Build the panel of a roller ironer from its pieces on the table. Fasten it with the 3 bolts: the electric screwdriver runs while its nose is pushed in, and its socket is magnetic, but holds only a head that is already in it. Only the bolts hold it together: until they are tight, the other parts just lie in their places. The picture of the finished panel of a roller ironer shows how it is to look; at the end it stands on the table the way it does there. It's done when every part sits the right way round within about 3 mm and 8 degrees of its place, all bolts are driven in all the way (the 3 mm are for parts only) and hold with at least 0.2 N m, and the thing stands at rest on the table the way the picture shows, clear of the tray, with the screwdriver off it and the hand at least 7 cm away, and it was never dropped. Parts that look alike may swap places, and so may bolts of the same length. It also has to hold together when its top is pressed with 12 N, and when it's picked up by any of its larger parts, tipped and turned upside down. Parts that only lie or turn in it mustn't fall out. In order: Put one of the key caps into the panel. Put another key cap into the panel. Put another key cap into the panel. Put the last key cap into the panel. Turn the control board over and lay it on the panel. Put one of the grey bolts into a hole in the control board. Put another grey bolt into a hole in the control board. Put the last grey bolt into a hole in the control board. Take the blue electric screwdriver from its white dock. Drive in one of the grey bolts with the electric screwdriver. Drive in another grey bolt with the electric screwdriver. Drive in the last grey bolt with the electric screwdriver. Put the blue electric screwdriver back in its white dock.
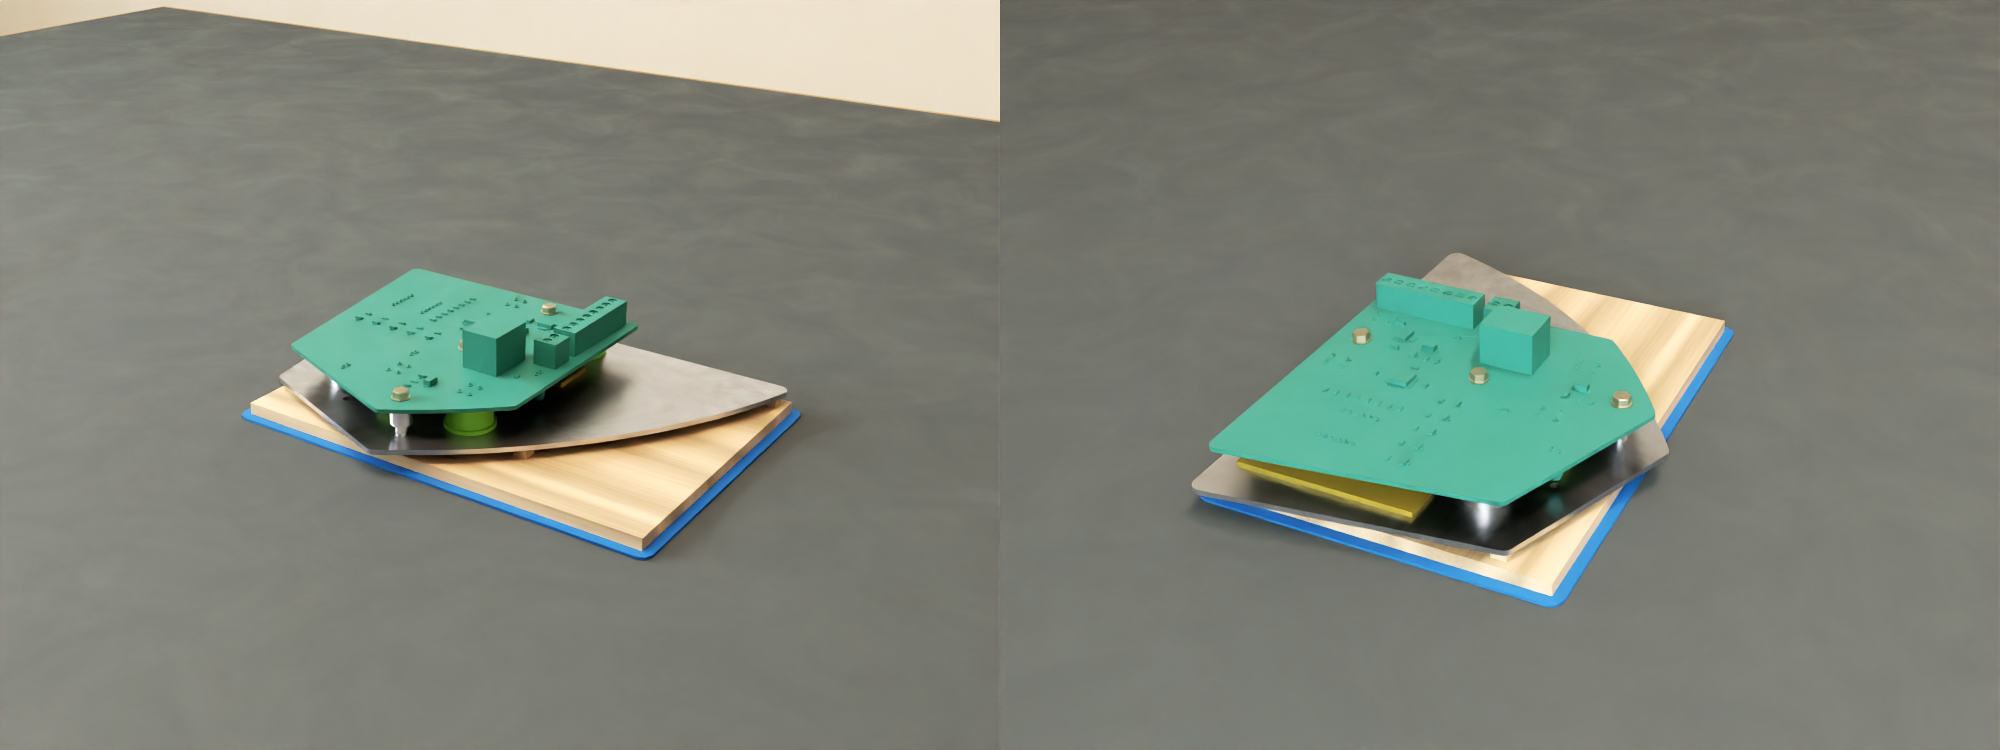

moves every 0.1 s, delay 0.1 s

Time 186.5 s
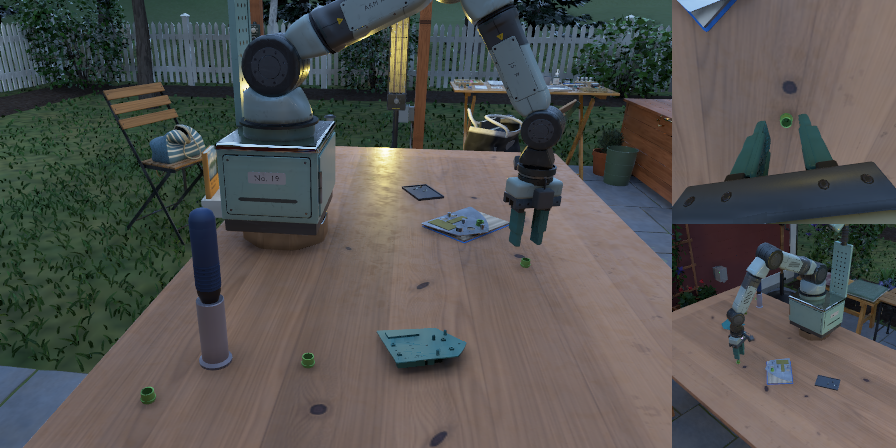C523 R601611494500600501597500522036e556486512

hold
hold
R500500500
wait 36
R500503500
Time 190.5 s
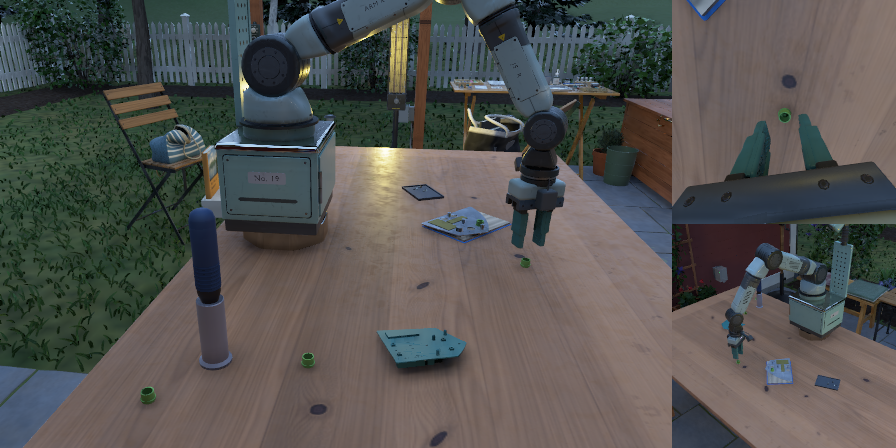C523 R601611493500600500597500524036e556486512

R500507500
R500513500
R500517500
R500518500
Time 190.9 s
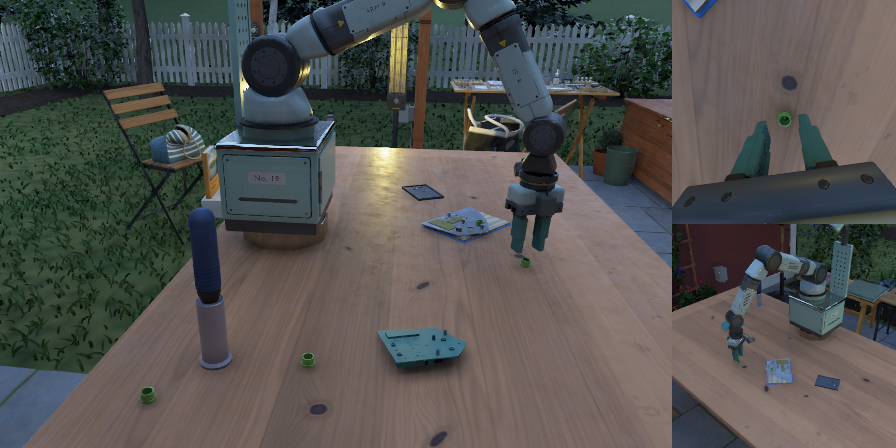C523 R601614493499600500597501524036e557488512

R500516499
R500511499
R501506499
R501503500
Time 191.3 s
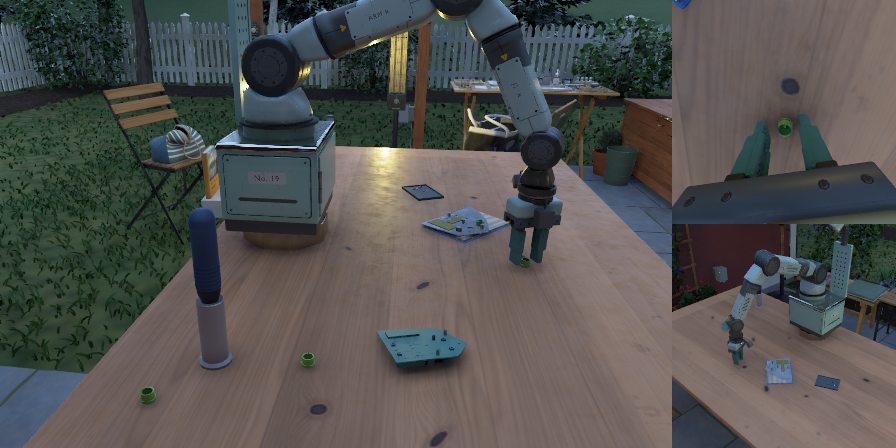C523 R601620493499600500597501524036e559493511

hold
hold
R500499500500500500472
hold
hold
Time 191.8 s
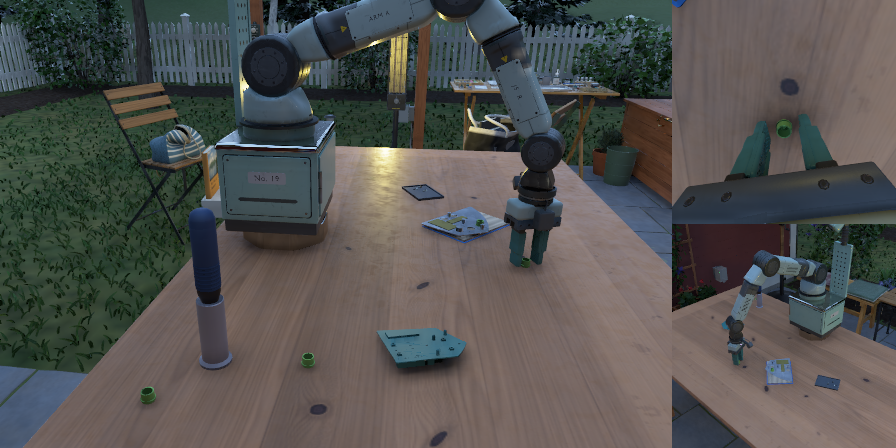C523 R602620493499600500597500524036e560494511

hold
hold
hold
hold
hold
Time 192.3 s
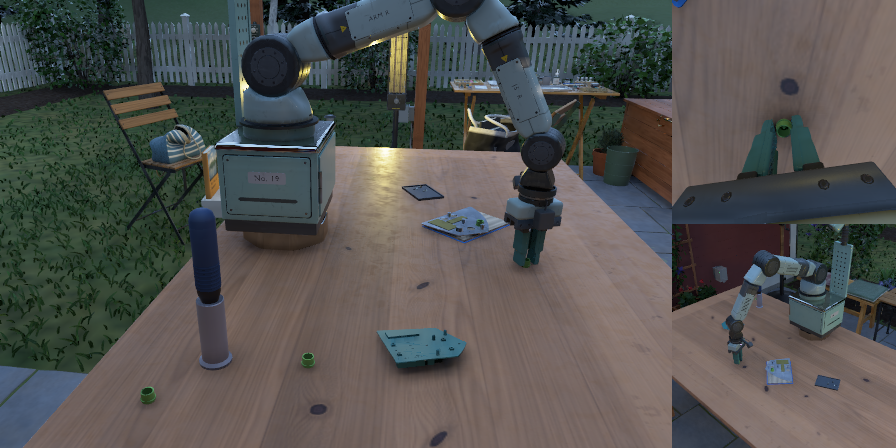C523 R602620493499600500597500524017e560494511

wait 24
R500499500
R500493500
R500486500
R499478503500502500500
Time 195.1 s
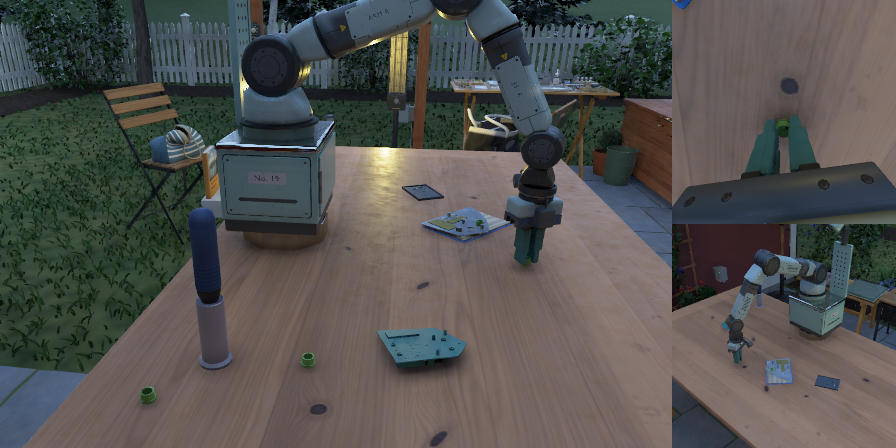C523 R602618493500600500597500524016e559493511

R495476509500505500500
R489481521500511500500
R483488533500518500500
R477494544500524500500
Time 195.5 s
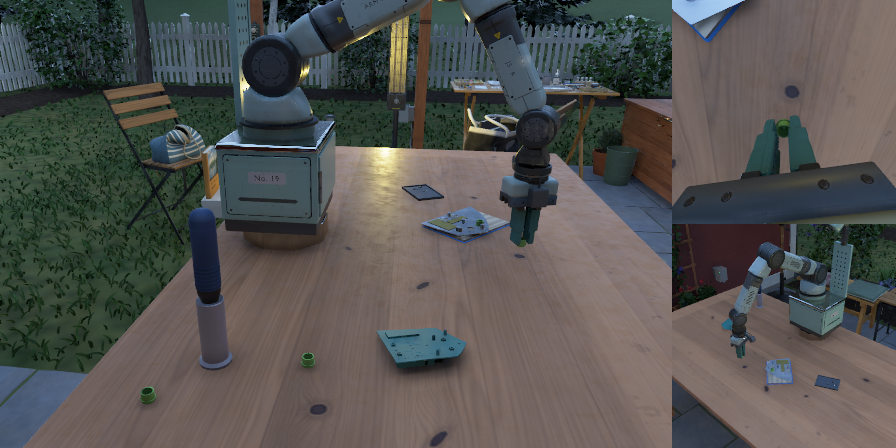C523 R599610499500600500599500513016e556485515

R474497549500527500500
R474500548500527501500
R475500550501528501500
R476499550500528500500
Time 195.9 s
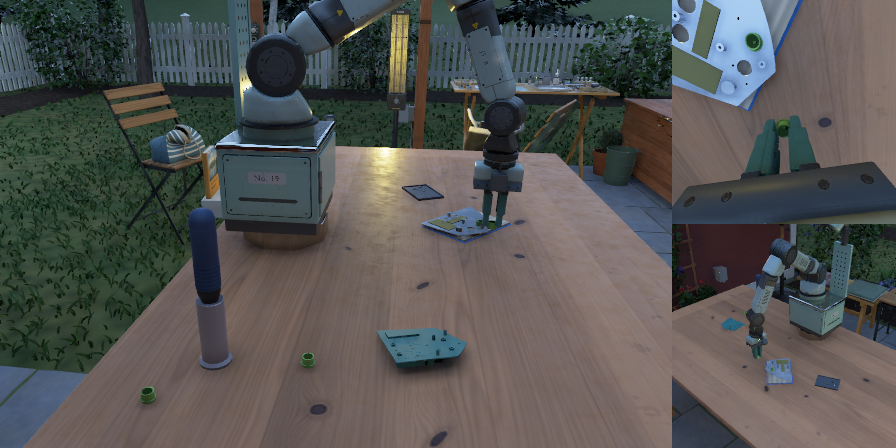C523 R588609518499600500597501475016e553479530

R476498550500528500500
R474499550500527500500
R474501549500527500500
R477504542500523500500
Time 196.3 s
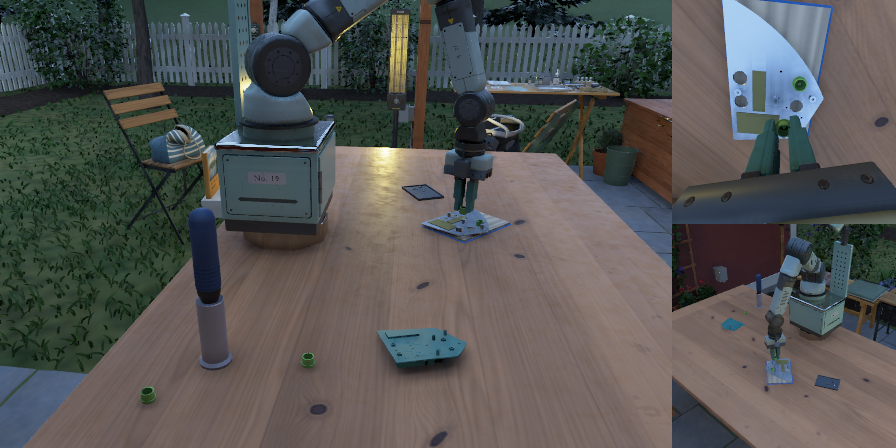C523 R577609539500600500579500439016e548475547

R481509535500518500500
R490514521500511500500
R496516509
R500512502501501500500
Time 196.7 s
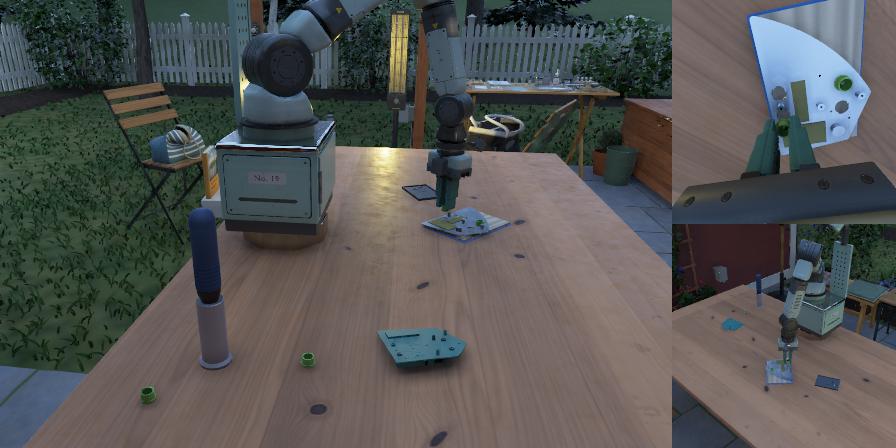C523 R571613551500600500564500423016e545477559

R500507499
hold
R500501500500500500500
hold
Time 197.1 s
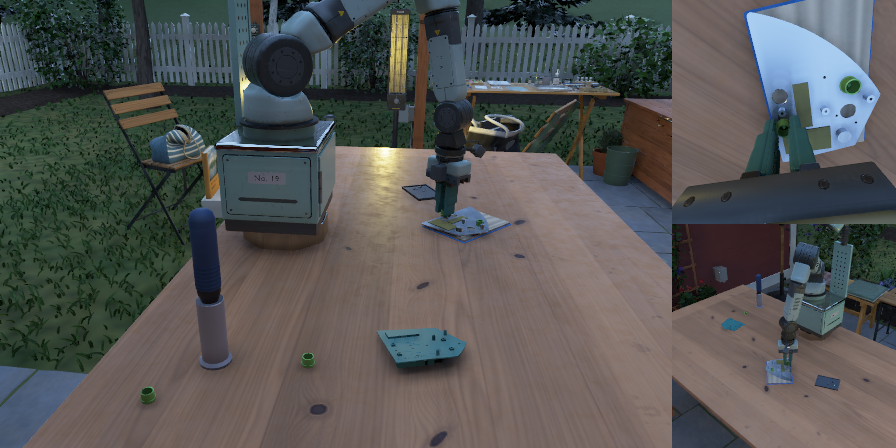C523 R571616551500600501563501423016e547479557

hold
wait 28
R501501500
R501503500
R500504500
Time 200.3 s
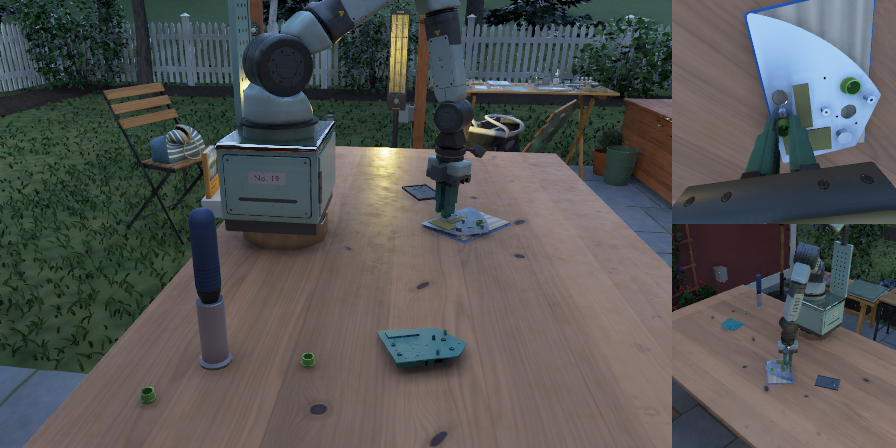C523 R571616551500600501563501423016e547479557

R499504500
R499504499
R500504499
R501503499
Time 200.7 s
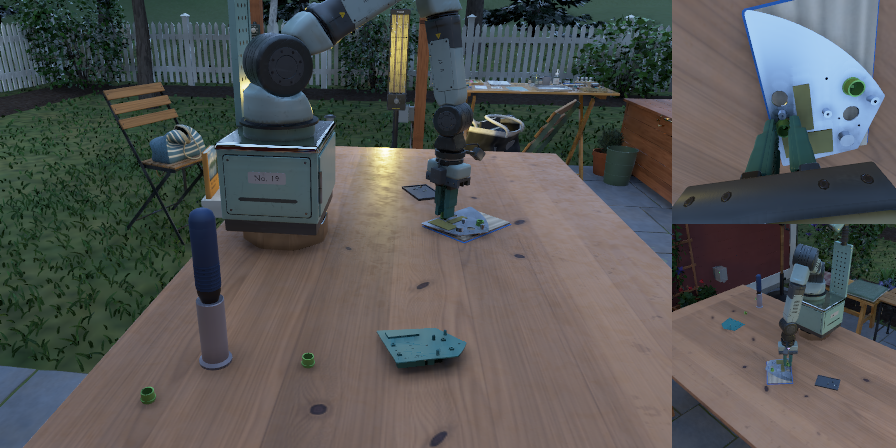C523 R571618550500600501563501423016e548481557

hold
hold
hold
hold
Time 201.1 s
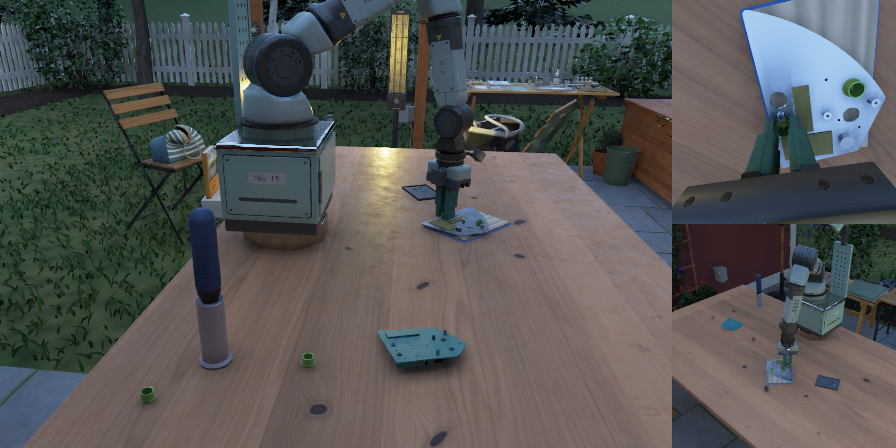C523 R571618550500600501563501423016e549481556

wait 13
R500501500500500500515
R500501500500500500509
hold
hold
hold
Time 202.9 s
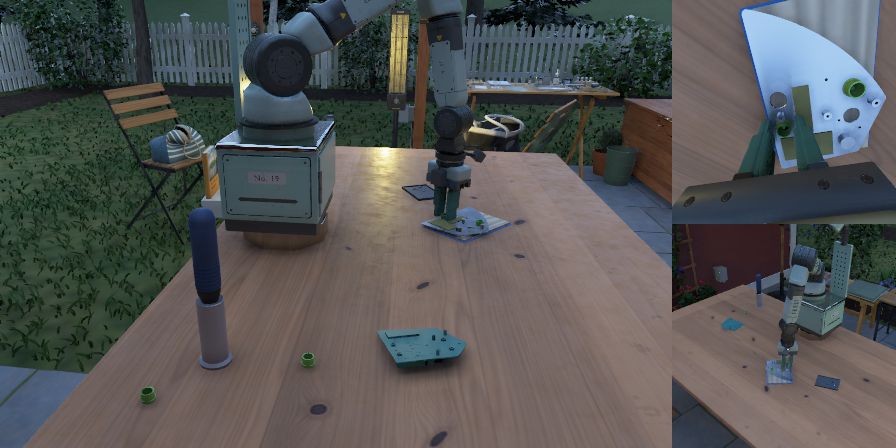C523 R571618550500600501563501422025e549481556

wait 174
R500499500
R500496500
R500493500
R501487496
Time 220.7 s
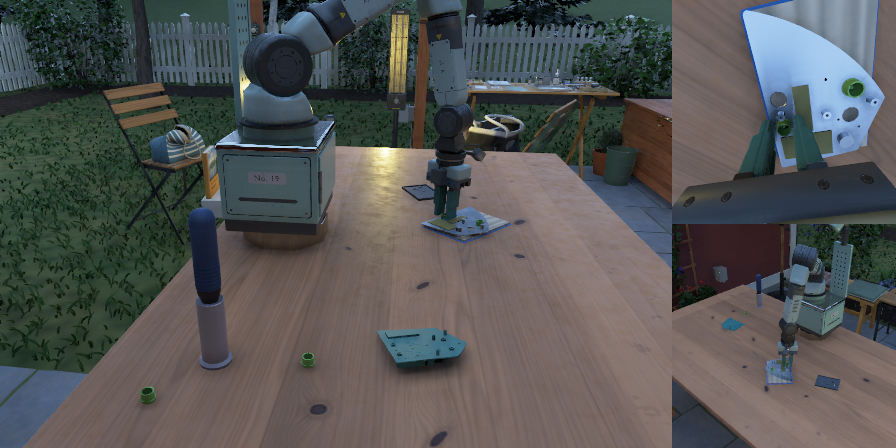C523 R571617550500600501563501423025e549481556

R502483490500499500511
R505485478500496500500
R507489466500494500500
R509494454500492501500
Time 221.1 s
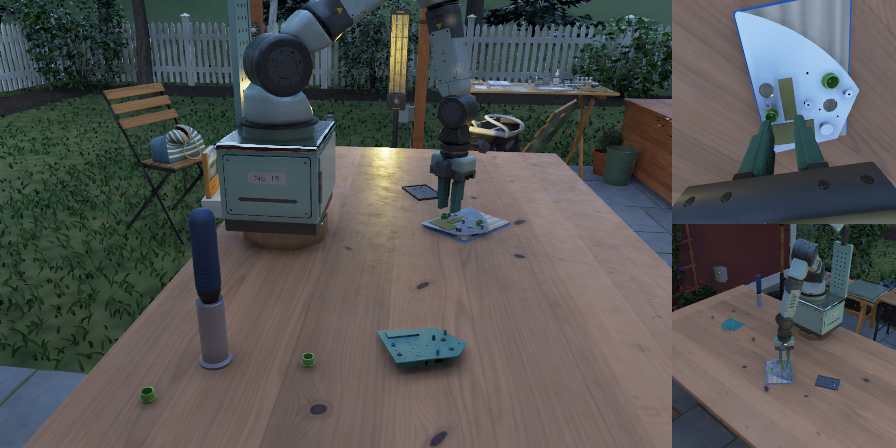C523 R573612544500600501566501425034e546476554

R511496448500491500500
R511500446500491500500
R511501445500490500500
R506502446500490500500
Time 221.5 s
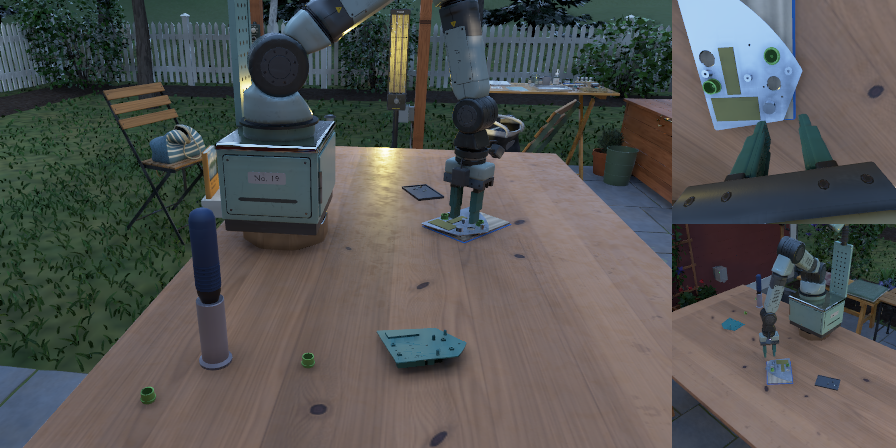C523 R577610523499600501575501434036e550475539

R502501444499491500500
R493501446500491500500
R485500446500490500500
R481500450500491500500
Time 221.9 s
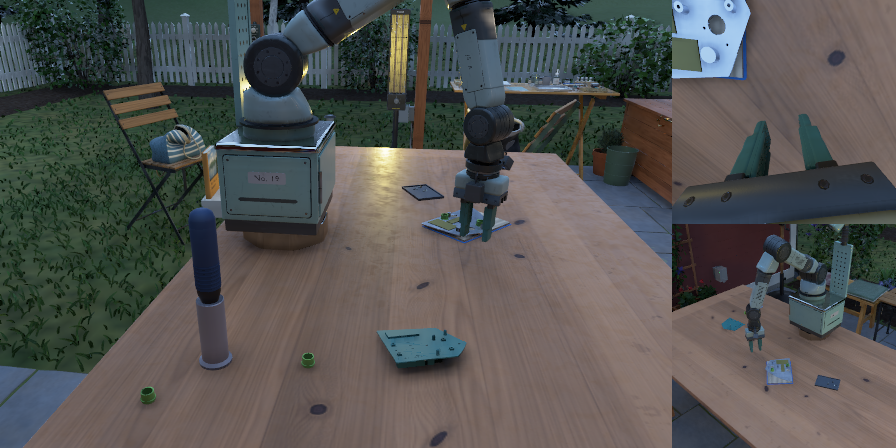C523 R577611500499600501584501445036e552477521

R480500451499491500500
R480499449500491500500e486498454
R478498448500490500500
R476498451500490500500
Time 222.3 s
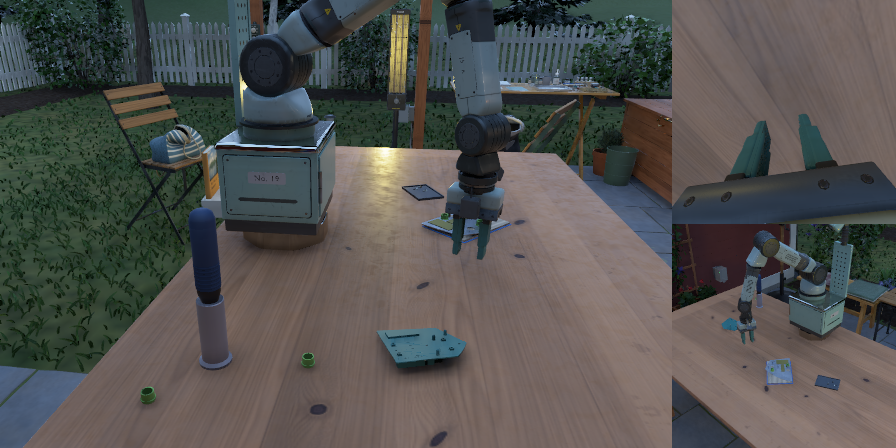C523 R568611479499600501590501457036e548476502

R472499454500491500500
R468499456500491500500
R465500459500491500500
R462501460500491500500
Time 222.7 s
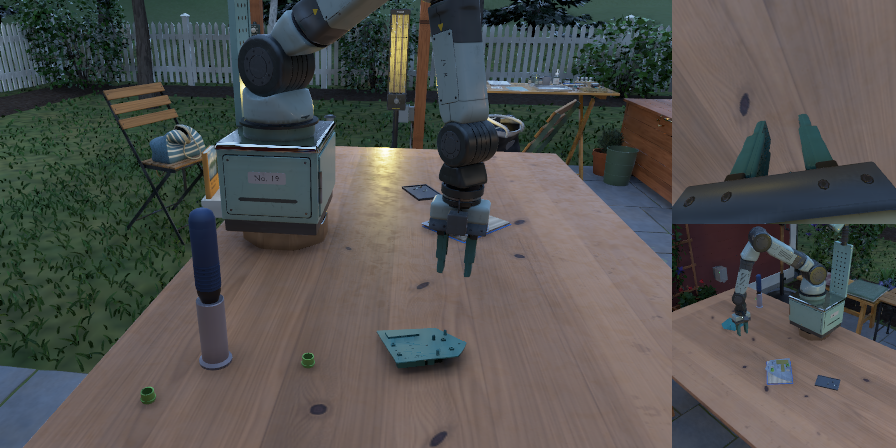C523 R557610460500600501595501470036e539475485

R461501461500491500500
R461499462499490500500
R461498463499490500500
R459499464500491500500
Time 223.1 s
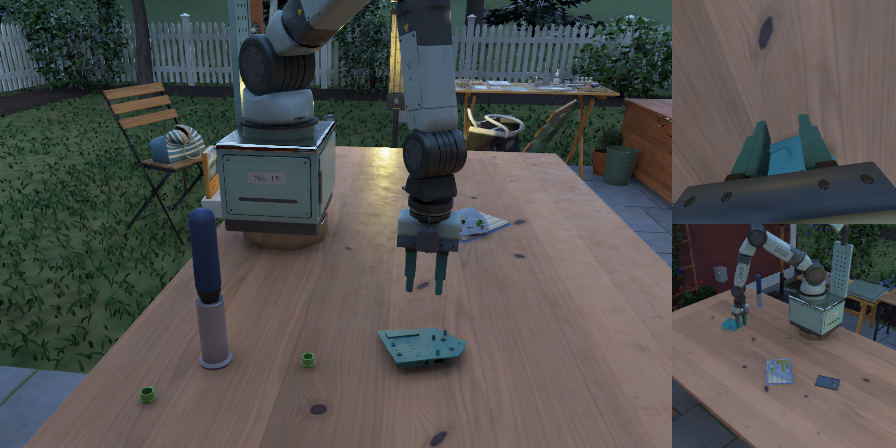C523 R541610444500600500599500483036e527475471

R455500464500491500500
R453500466500491500500
R454500469500491500500
R455500469500491500500
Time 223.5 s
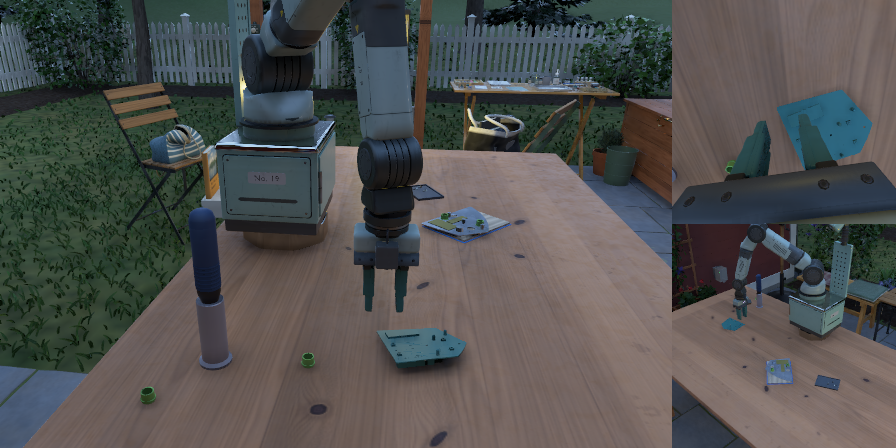C523 R523610429500600501600500496036e512476459

R454500469500490500500
R456500470500491500500
R457500472500492501500
R467500479500494500500
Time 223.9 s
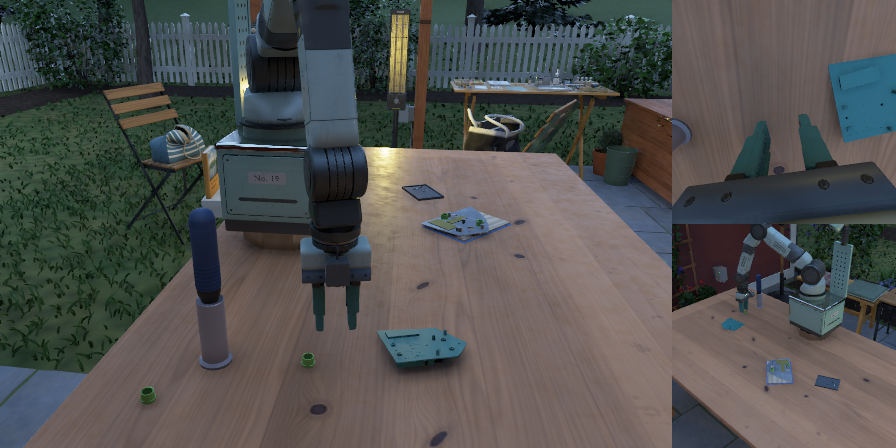C523 R504610416500600501600499510036e496477452

R479500486500496500500
R490500493499498500500
hold
R500500500
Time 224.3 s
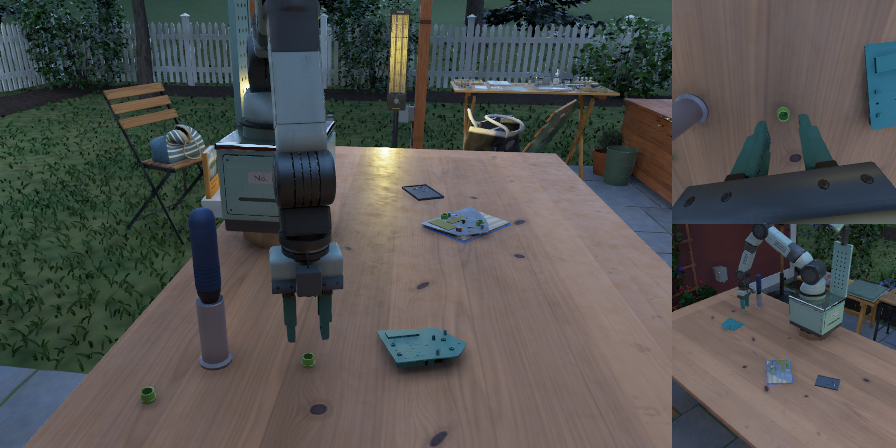C523 R496610411501600500599499515036e488479449

hold
hold
R500500500
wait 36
R501504500
R501508500
R500514500
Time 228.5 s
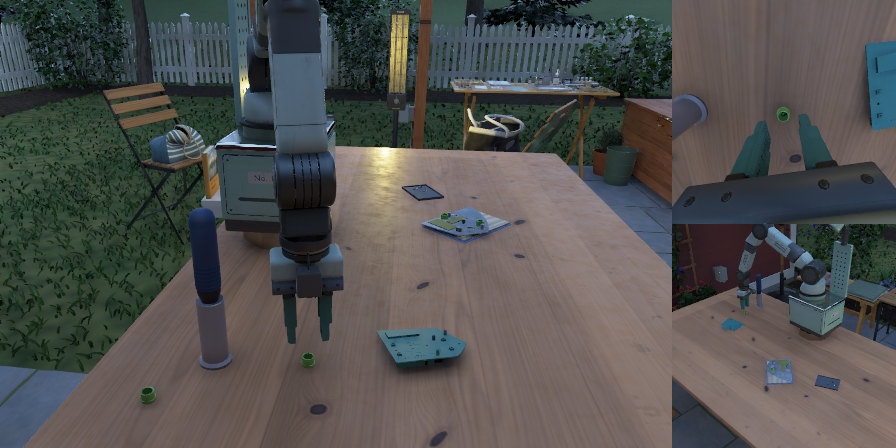C523 R496611411500600500599500515036e488479449

R499518499
R499519499
R499517500
R499512501
